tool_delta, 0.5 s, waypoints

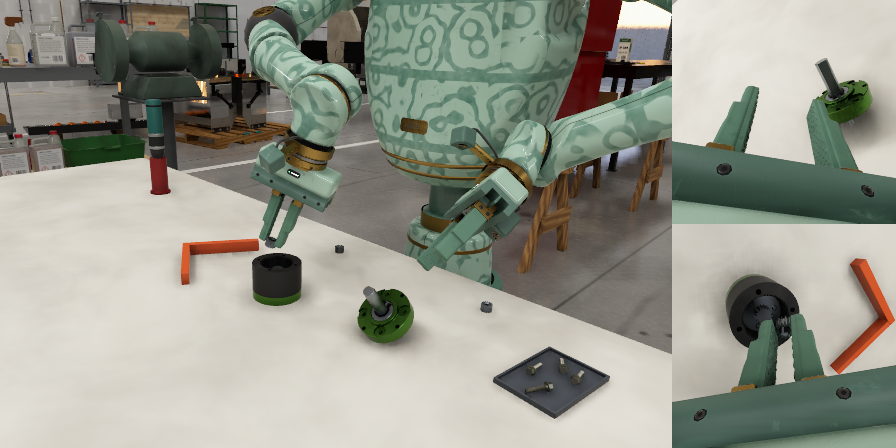R -82 270 726, -34 93 10, -91 -36 23, 14. L 130 245 606, -68 50 -53, -20 57 80, 44. Base. Camera 367, 1 33 94, 100 -3 0

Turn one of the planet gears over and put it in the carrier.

R500497517500500500486 L460542457474441468500 B500500500
